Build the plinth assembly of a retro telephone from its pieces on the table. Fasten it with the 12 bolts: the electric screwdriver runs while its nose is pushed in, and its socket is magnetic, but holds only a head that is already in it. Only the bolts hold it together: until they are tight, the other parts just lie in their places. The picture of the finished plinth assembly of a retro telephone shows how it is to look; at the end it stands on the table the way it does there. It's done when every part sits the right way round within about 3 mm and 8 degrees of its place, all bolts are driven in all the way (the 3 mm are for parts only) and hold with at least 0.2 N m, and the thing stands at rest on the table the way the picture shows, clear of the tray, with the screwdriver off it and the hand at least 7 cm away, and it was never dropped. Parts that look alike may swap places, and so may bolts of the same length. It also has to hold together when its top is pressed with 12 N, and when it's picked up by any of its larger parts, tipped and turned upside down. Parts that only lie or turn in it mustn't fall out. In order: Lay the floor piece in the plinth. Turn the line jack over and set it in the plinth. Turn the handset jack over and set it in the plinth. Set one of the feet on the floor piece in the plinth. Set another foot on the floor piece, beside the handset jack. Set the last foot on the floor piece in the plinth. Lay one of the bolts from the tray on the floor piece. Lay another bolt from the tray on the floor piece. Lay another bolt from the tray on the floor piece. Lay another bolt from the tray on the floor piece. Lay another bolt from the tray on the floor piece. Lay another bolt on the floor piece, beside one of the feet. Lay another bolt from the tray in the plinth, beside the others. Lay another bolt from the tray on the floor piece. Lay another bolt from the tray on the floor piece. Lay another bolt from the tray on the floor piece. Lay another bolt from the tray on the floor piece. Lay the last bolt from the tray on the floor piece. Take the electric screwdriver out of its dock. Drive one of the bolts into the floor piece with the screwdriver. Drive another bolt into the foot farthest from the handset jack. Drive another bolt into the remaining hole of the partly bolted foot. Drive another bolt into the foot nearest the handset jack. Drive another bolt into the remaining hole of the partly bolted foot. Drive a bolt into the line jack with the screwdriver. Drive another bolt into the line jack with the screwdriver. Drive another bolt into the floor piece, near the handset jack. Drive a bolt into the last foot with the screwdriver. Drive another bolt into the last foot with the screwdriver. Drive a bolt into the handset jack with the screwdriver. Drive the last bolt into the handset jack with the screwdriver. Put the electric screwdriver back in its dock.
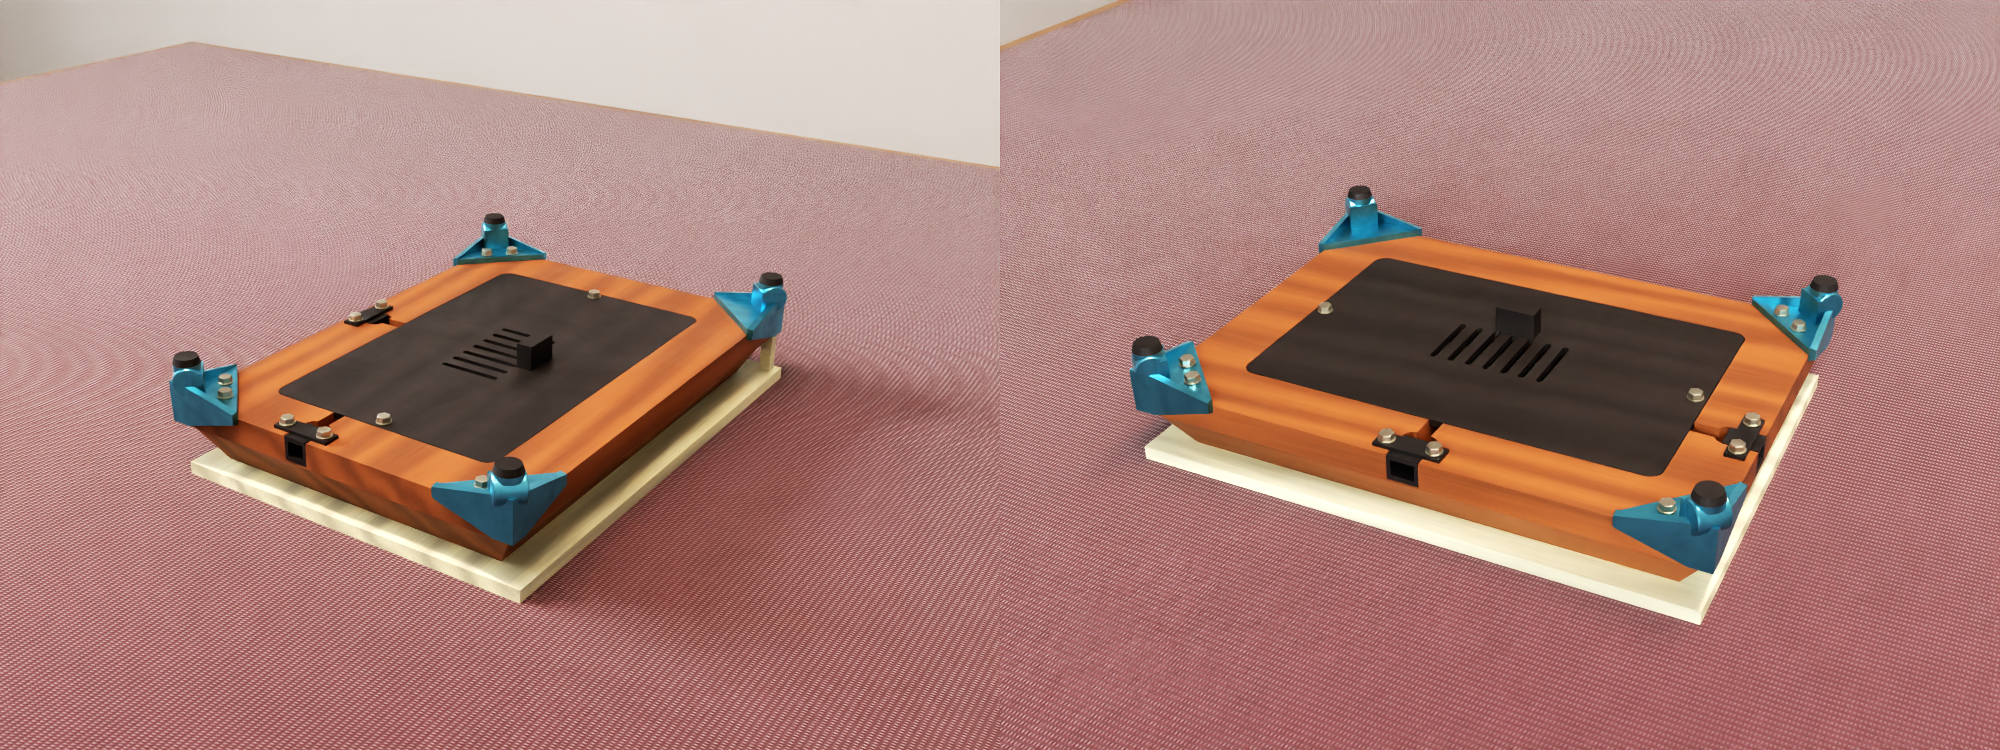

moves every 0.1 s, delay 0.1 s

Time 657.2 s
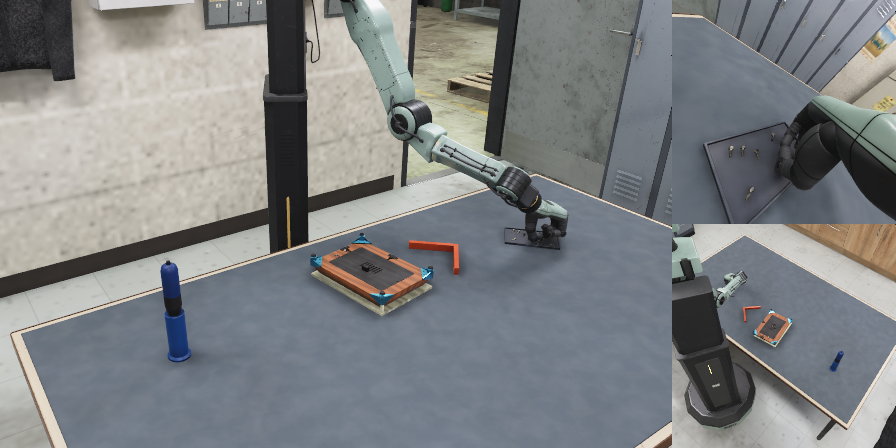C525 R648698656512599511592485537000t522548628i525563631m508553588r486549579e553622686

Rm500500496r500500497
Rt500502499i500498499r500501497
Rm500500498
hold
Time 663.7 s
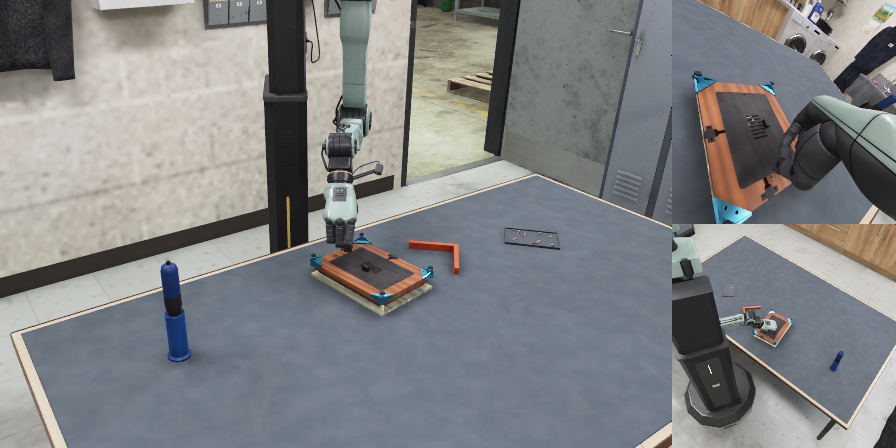C525 R511682608505600494490495401000t522548628i525563631m508552585r486549575e516635727

hold
hold
hold
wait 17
R500503500
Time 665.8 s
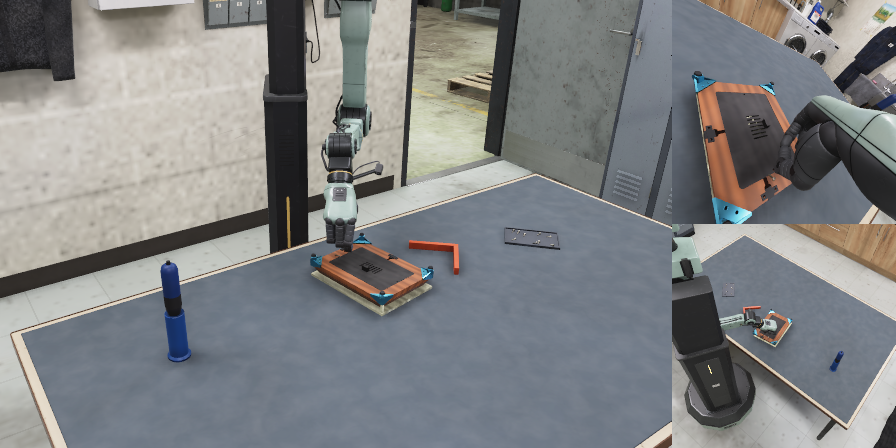C525 R511682608505600494490495401000t522547629i525563631m508552585r486549575e516635727

R500512500
R500518501
R501515501
R501509501
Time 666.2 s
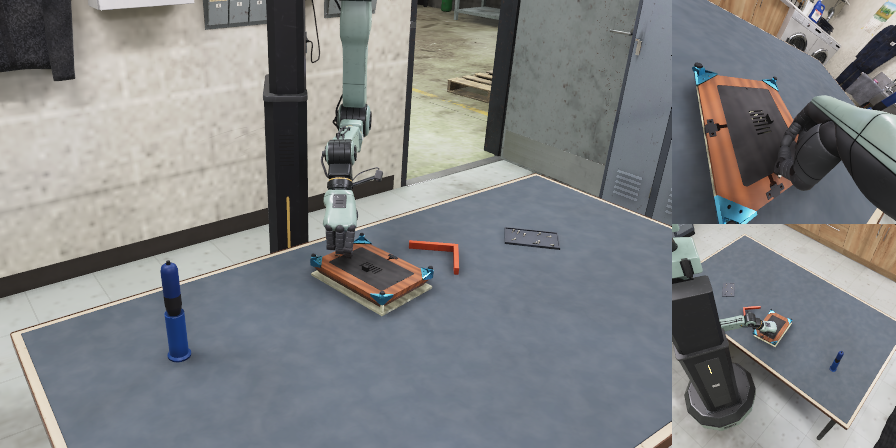C525 R511687609505600494490495401000t522547629i525563631m508552585r486549575e516635727

R500506501
R500505500
hold
hold
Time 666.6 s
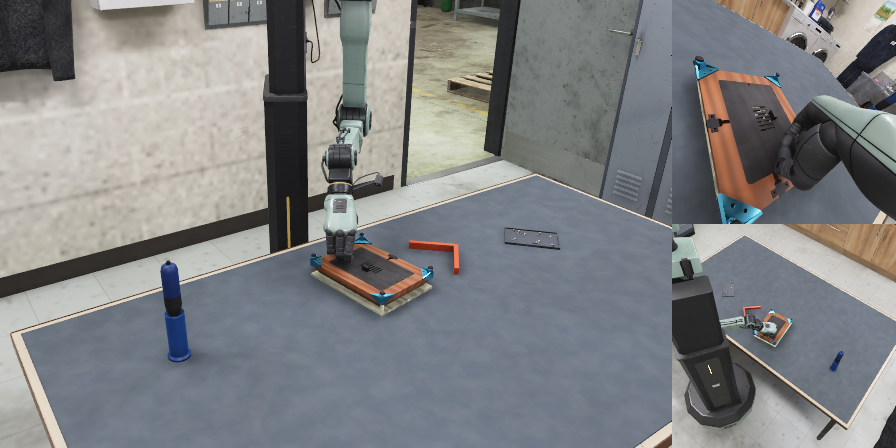C525 R512690609505600494490495401000t522547629i525562631m508552585r486549575e516635728

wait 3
Ri500499499
Rt500501500i500499500
Rt500499500i500501500
Rt500498500i499503500m500500501r500500501
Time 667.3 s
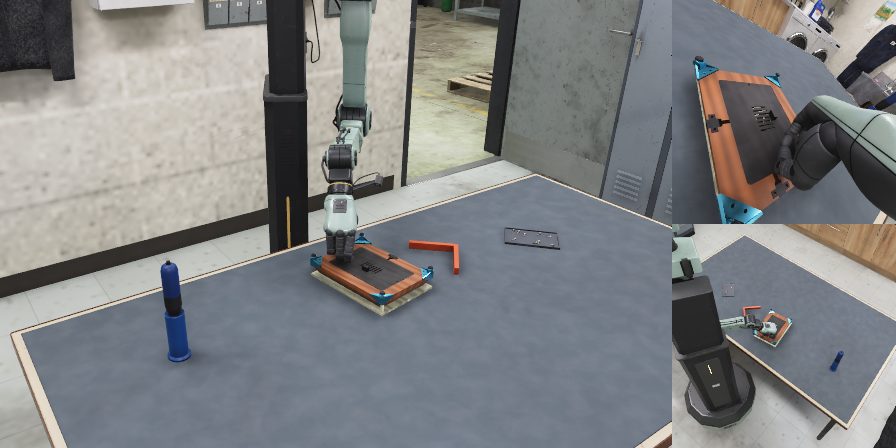C525 R512690609505600494490495401000t522547629i525562631m508553585r486549575e516635728

Rt500497500i499504500
Rt500497500i499504500
Rt500494500i499506500m500500501r500500501
Rt500493500m500500502r500500503
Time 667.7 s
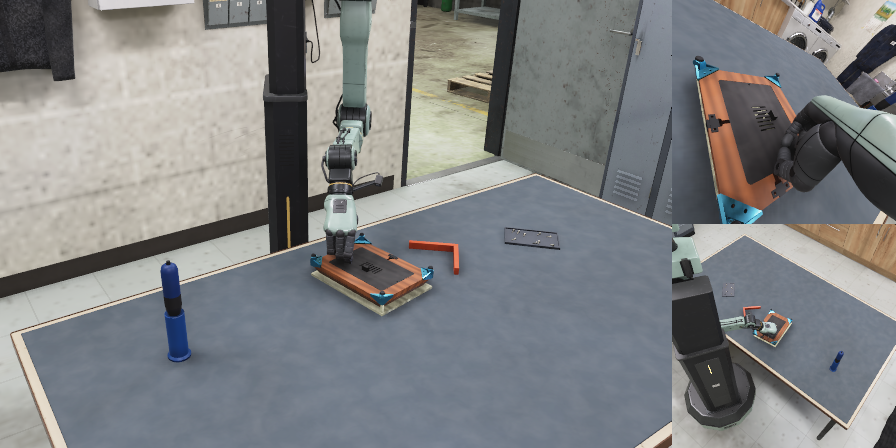C525 R512690609505600494490495401000t522545629i525566631m508553586r486549575e516635728

Rm499500503
Rt501496500r500500503
R500499500m500500502
R500495500
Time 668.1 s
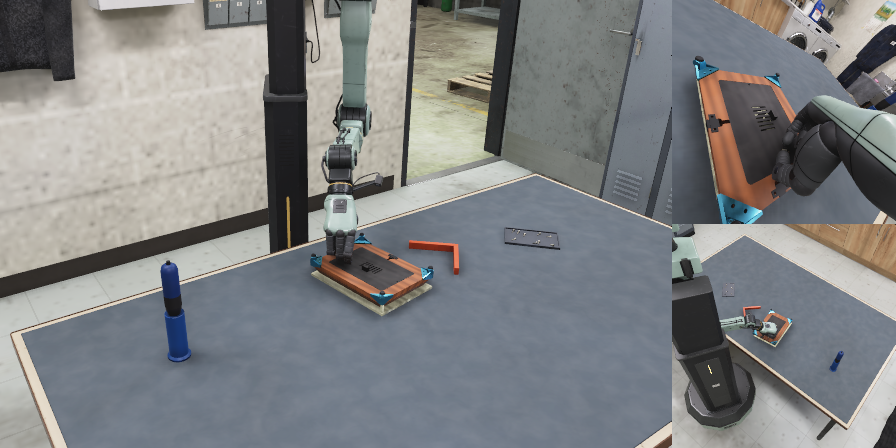C525 R512690609505600494490495401004t522538629i524571631m508552588r486549579e516635728

R498491501t500502500
R494489501t499504500
R492490501
R490491501
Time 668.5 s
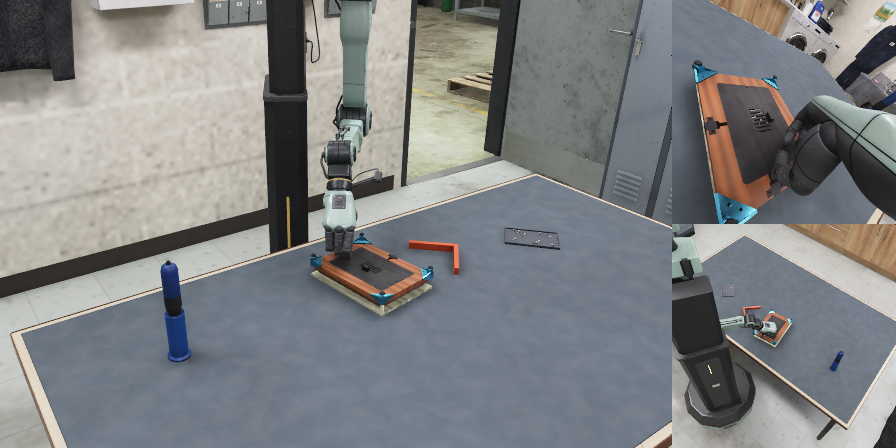C525 R511687609505600494490495401004t523539629i524571631m508552590r486549580e516635728

R492493501t500501500
R496496501
R499499500
hold
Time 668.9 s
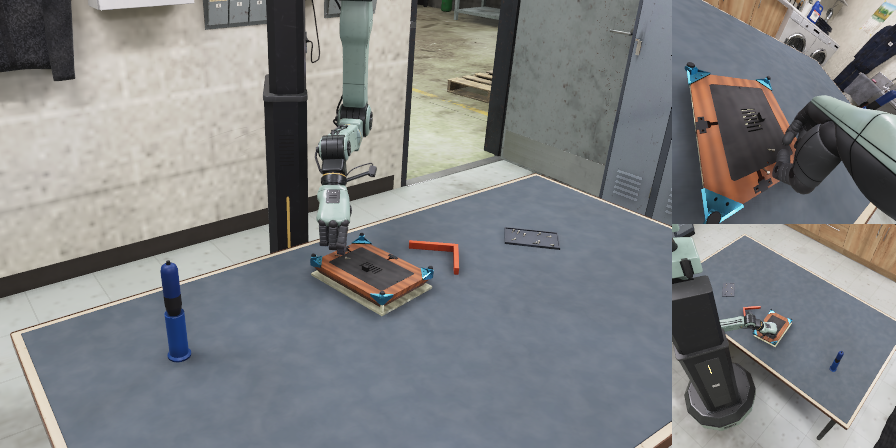C525 R507684609505600494490495401002t522541629i524571631m508552590r486549580e517635728

hold
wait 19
R504497501500498500500t500499500i500501500
R513492504500495500500
R523489507500491500500
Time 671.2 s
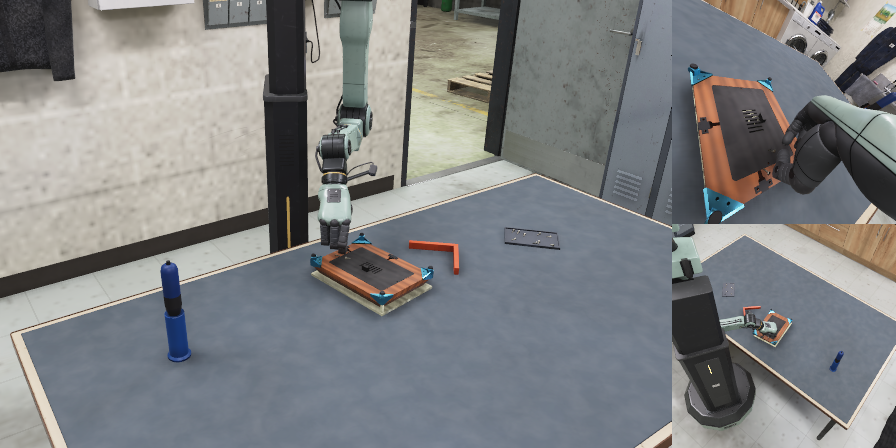C525 R509683610505600494492495400002t522541629i524571631m508552590r486549580e517635727

R533490510500486500500
R540493512500482500500
R542495513501481499500
R542496513501482499500
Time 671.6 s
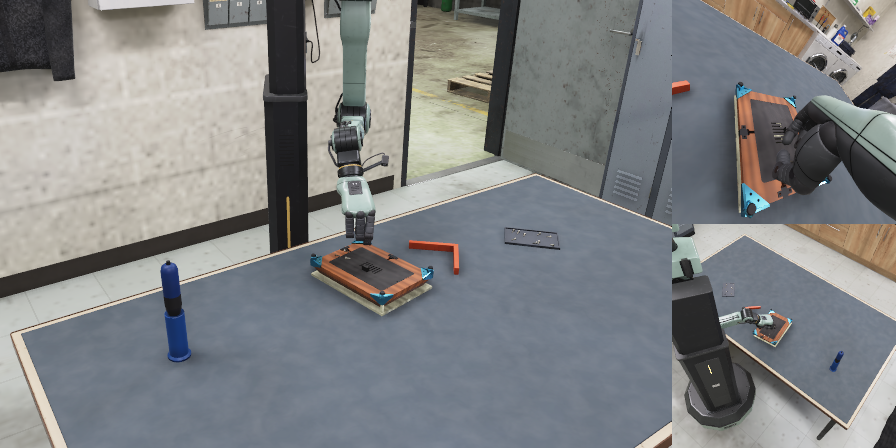C525 R524679615505600495514495401003t522540629i524572631m508552590r486549580e516635731

R543498513500482499500
R543499513500481499500
R543498513500481499500
R543498513500482499500
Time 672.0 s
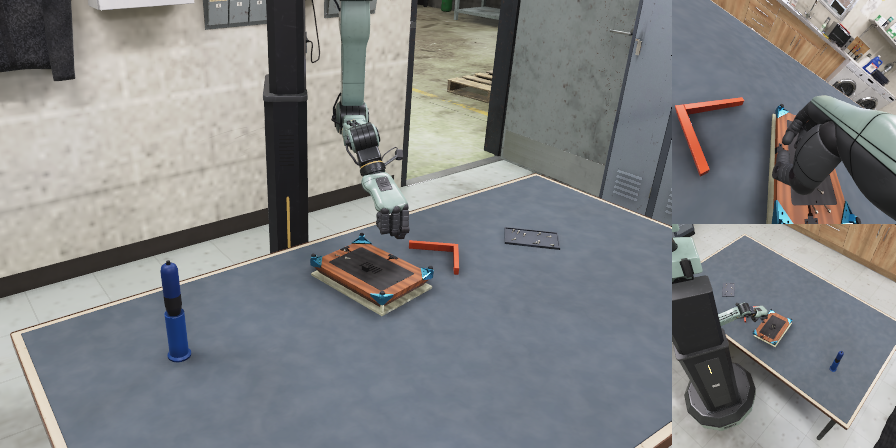C525 R543678621506600497541495409003t522540629i524572631m508552590r486549580e514634732

R543499512501482499500
R543500512501481499500
R543501513501481499500
R543502513501482498500
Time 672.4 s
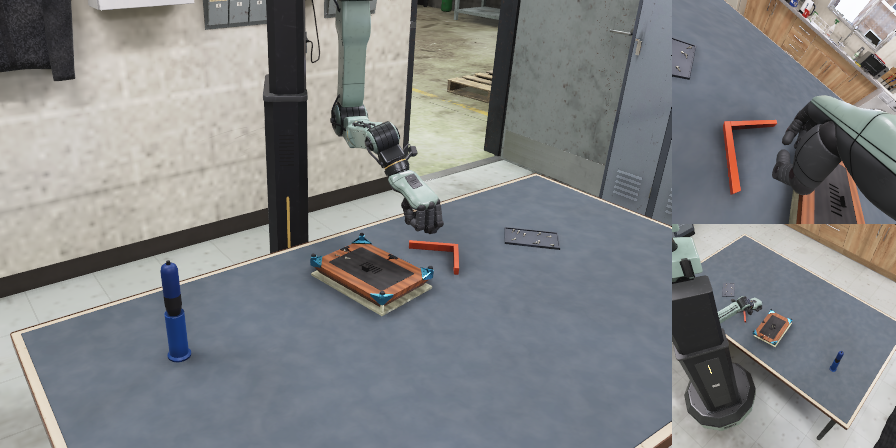C525 R562678626506600499565496424003t522540629i524572631m508552590r486549580e513635728

R542502513500482498500
R542502512500481499500
R542502513501481499500
R543502513501482499500
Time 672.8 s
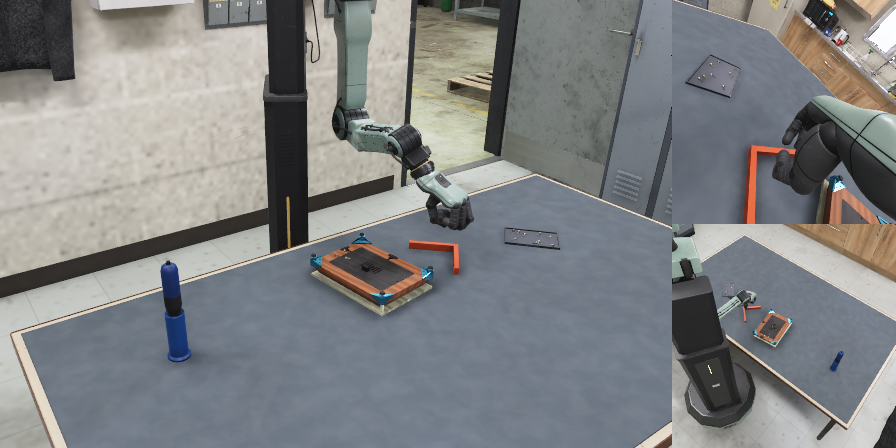C525 R580679633506600501583496445003t522540629i524572631m508552590r486549580e514635722

R544502512500482499500
R543502512500481499500
R543502513501481499500
R543502513501482499500
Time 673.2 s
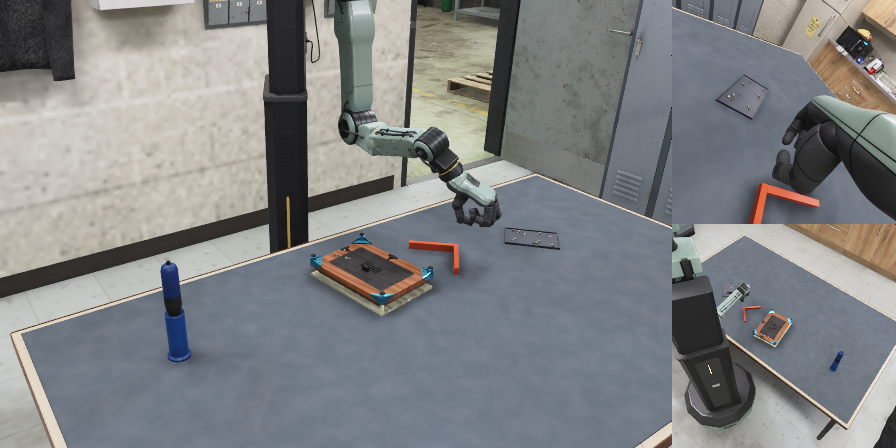C525 R598680639505600503595496470003t522540629i524572631m508552590r486549580e519635713

R543502512500482499500
R542503512500482499500
R542504512501482499500
R543505511501482499500
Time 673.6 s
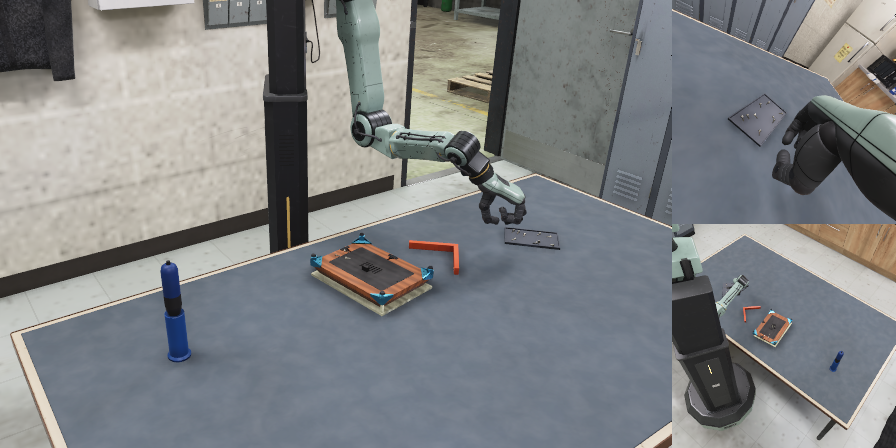C525 R617681644504600505600496497003t522540629i524572631m508552590r486549580e528633703

R544504511500482499500
R543505512500481499500
R542506513501481499500
R540507512501483499500
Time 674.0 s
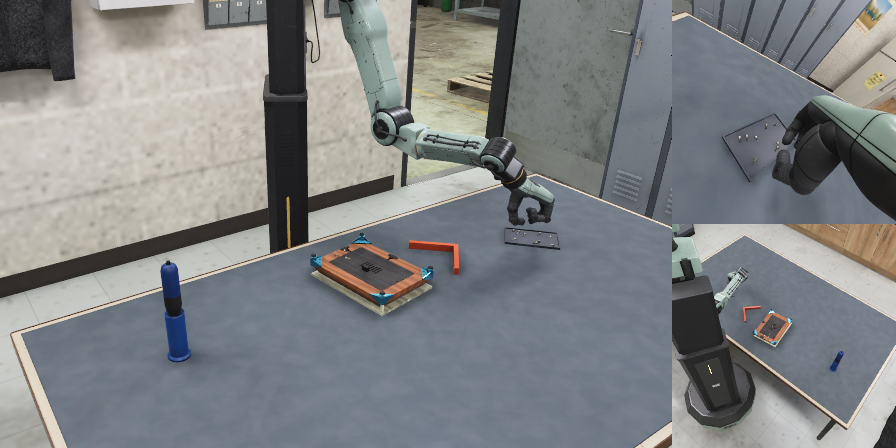C525 R635684650502600506597496526003t522540629i524572631m508552590r486549580e542628692

R536509510500485499500
R533510509500487499500
R527511507500489499500
R520511505500491499500
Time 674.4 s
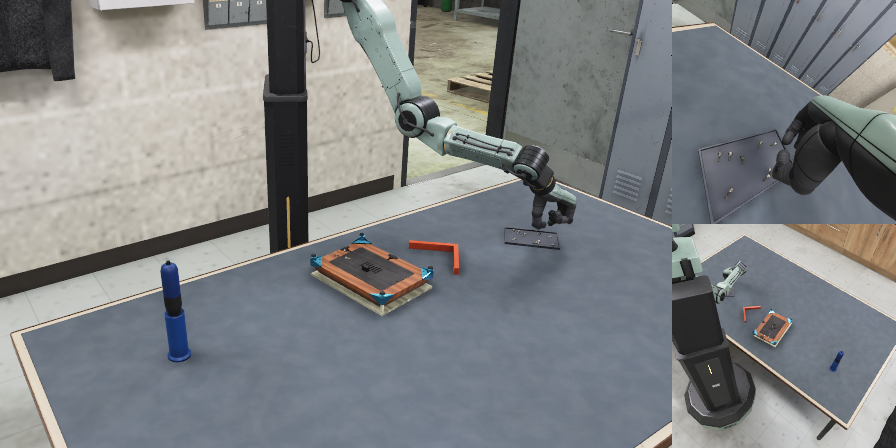C525 R650688654501600507588496547003t522540629i524572631m508553590r486549580e558619684

R511508503
hold
hold
R500499500
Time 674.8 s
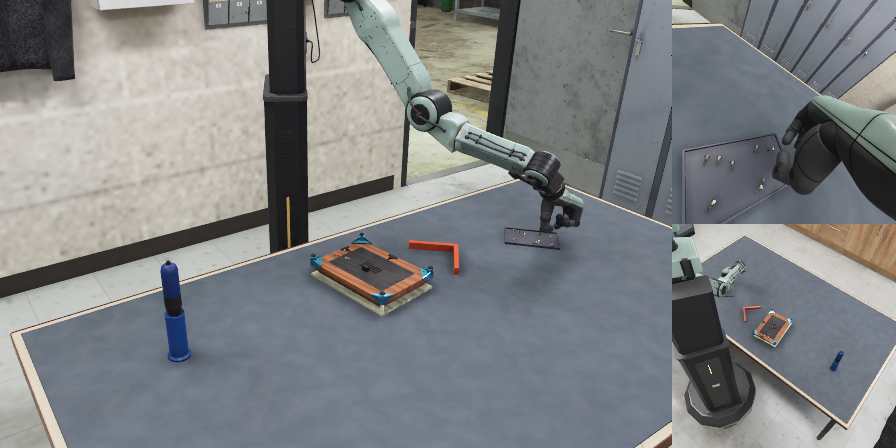C525 R654691655501600508585495552003t522540629i524572631m508553590r486549580e565613680

hold
hold
hold
hold
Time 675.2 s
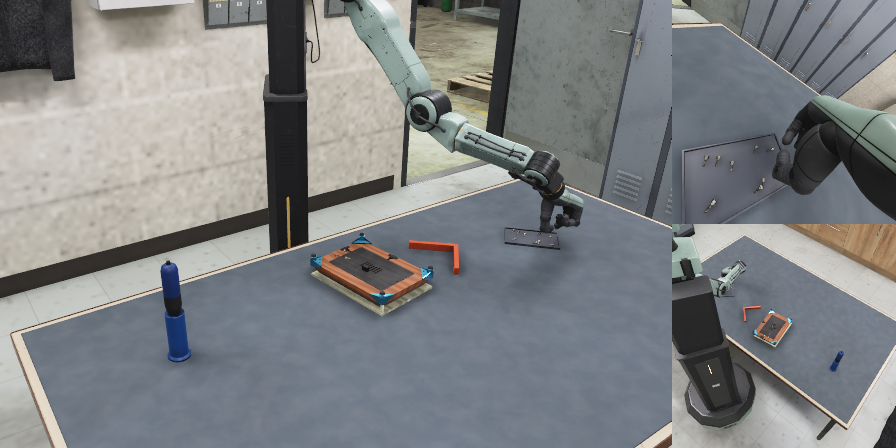C525 R654691655501600507586495552003t522540629i524572631m508553590r486549580e565614681

hold
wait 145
R499503502
R498509506
R497514508500501500500
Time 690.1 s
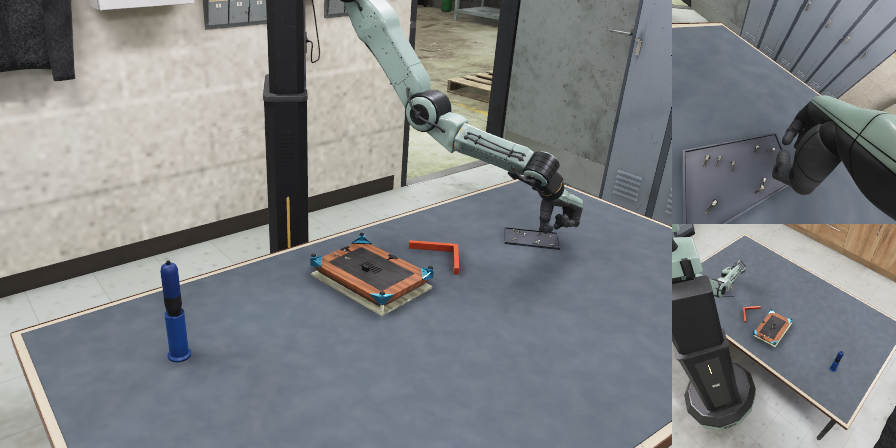C525 R654692656501600507586495552003t522540629i524572631m508553590r486549580e565614681

R497514507
R497512505
R499509503
R500506501
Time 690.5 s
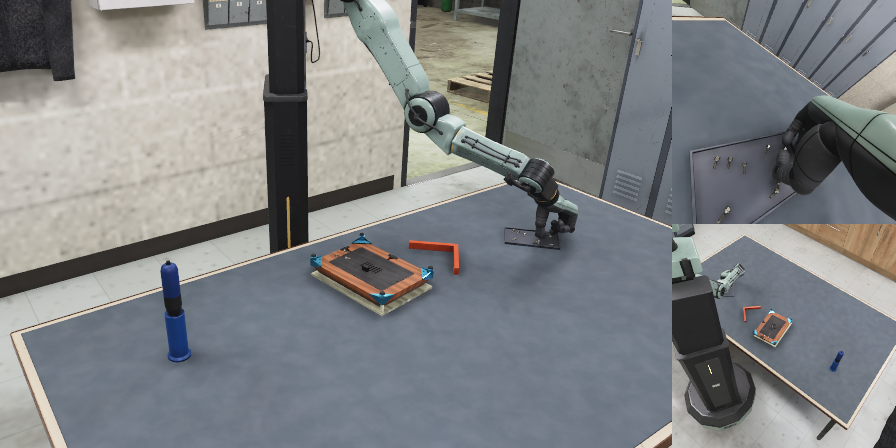C525 R653698659501600508586495551003t522540629i524572631m508553590r486549580e564615682

R500504500
R499503500
Ri500501500
hold
hold
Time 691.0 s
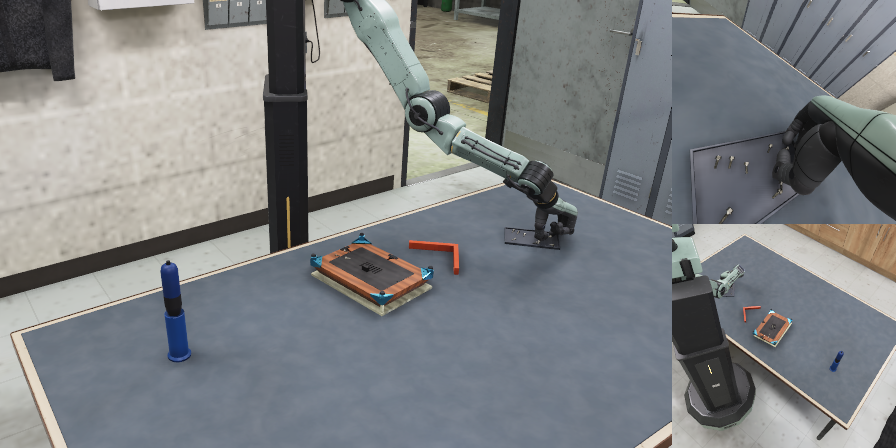C525 R653699659502600507586495551002t522541628i524572630m508553590r486549580e565615682

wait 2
R500502500t500500501
Rt500502501i500498500
Rt500504501i500495501
R499501500i500495500
Rt500503500i501495500
Rt500503500i501495500
